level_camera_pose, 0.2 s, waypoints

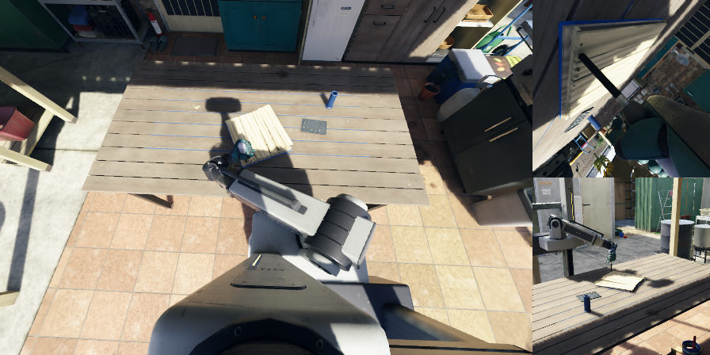R -45 740 431, 99 5 15, -16 24 96, 0, tips 36 65 102, 19 32 74, 5 29 74, -8 26 69, -20 27 70. Base. Camera 884, 0 93 36, 100 0 0
R489685358599505515484524596000t500500500i500500500m500500500r500500500l500500500 B500500500

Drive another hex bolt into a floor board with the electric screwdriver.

R489685358599506514485523596000t499504498i500499499r499503485l502500482
